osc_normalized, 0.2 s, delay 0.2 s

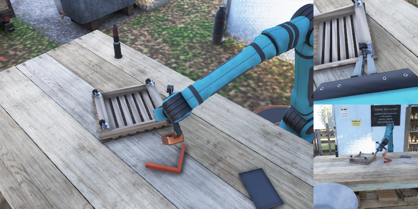R 665 -392 80, -31 -54 -78, -88 48 2, 10. Base. Camera 1258 153 889, -52 -52 -68, -69 72 -1

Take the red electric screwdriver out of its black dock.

[0.010, 0.020, 0.036, 0.000, 0.000, 0.000, 0.81, 0.000, 0.000, 0.000]
